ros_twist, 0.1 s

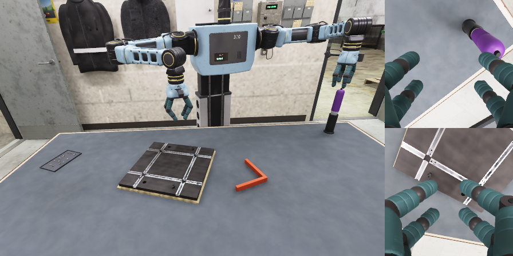R 353 -308 223, 0 0 -100, 1 -100 0, 22, tips 19 -20 131, 19 19 131, -19 20 131, -19 -19 131. L 391 422 284, -1 2 -100, -49 87 2, 62, tips 18 39 131, 19 -39 131, -19 -39 131, -19 39 131. Base. Camera 1088 -427 548, -87 20 -46, 25 97 -5

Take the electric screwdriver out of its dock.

right_twist: {linear: {x: 0.000, y: 0.000, z: 0.000}, angular: {x: 0.00, y: 0.00, z: 0.00}}
right_gripper: {position: 0.023}
right_thumb: {thumb_x: 0.000, thumb_y: 0.000, thumb_z: 0.000}
right_index: {index_x: 0.000, index_y: 0.000, index_z: 0.000}
right_middle: {middle_x: 0.000, middle_y: 0.000, middle_z: 0.000}
right_ring: {ring_x: 0.000, ring_y: 0.000, ring_z: 0.000}
left_twist: {linear: {x: -0.075, y: 0.107, z: -0.057}, angular: {x: 0.02, y: 0.00, z: 0.09}}
left_gripper: {position: 0.062}
left_thumb: {thumb_x: 0.000, thumb_y: 0.000, thumb_z: 0.000}
left_index: {index_x: 0.000, index_y: 0.000, index_z: 0.000}
left_middle: {middle_x: 0.000, middle_y: 0.000, middle_z: 0.000}
left_ring: {ring_x: 0.000, ring_y: 0.000, ring_z: 0.000}
cmd_vel: {linear: {x: 0.000, y: 0.000}, angular: {z: 0.00}}
